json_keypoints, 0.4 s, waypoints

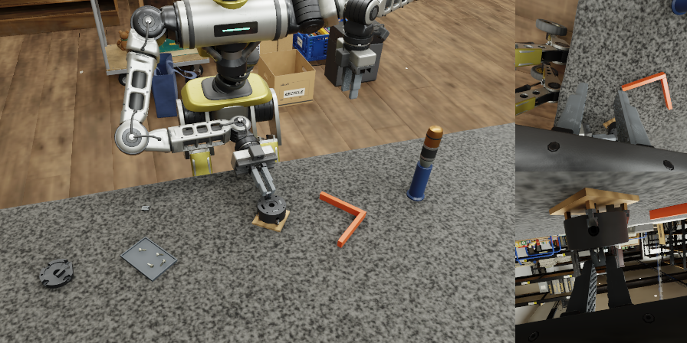R 426 6 76, 95 13 -27, -16 98 -8, 13. L 315 251 268, 0 1 -100, 100 8 0, 31. Base. Camera 1242 -236 842, -74 20 -64, 25 97 1
{"right": {"points": [312.2, -10.4, 108.7, 429.2, -10.5, 77.1, 423.8, 22.0, 74.3]}, "left": {"points": [315.5, 250.1, 388.5, 340.8, 252.9, 268.4, 289.5, 248.6, 268.5]}, "base": [0.0, 0.0, 0.000]}

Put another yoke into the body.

{"right": {"points": [312.3, -7.1, 105.6, 428.4, -1.0, 74.1, 425.1, 19.1, 72.4]}}
